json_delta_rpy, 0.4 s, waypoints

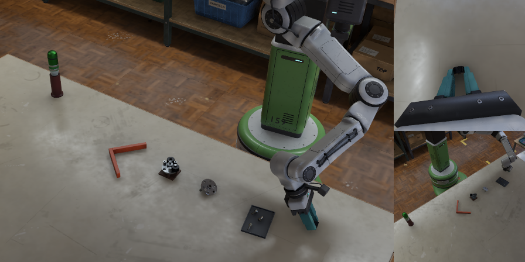R 717 259 25, -1 48 -88, 100 2 0, 25. Base. Camera 2000 317 1349, -73 -26 -63, -36 93 5

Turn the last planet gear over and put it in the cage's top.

{"arm": {"position": {"x": -0.5, "y": -0.5, "z": -3.5}, "rotation": {"roll": 8.8, "pitch": 0.3, "yaw": 0.0}, "grip": 0.00}, "base": {"forward": 0.1, "left": 0.2, "turn_left": 0.0}}
